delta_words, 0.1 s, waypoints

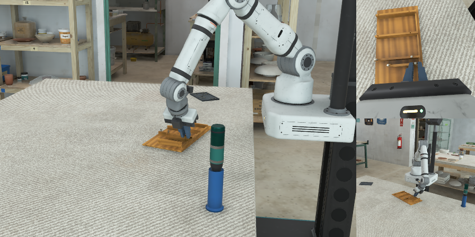R 35 535 1533, 20 86 48, 91 1 -41, 11. Base. Camera 1335, 0 30 95, 100 -1 0

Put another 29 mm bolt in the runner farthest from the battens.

R left 2 up 20 tipaway 0 B500500500
